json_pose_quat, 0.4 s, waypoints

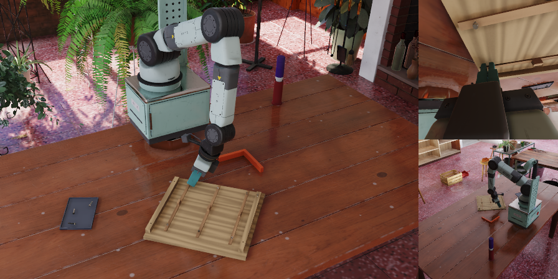R 331 -68 31, -28 -28 -92, 72 -70 0, 6. Camera 1553 -698 1068, -73 42 -54, 48 88 2
{"arm": {"position": [0.331, -0.068, 0.031], "rotation": [0.079, 0.902, 0.381, -0.186], "gripper": 0.006}}

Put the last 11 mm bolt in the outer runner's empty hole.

{"arm": {"position": [0.332, -0.068, 0.034], "rotation": [0.077, 0.905, 0.378, -0.178], "gripper": 0.000}}
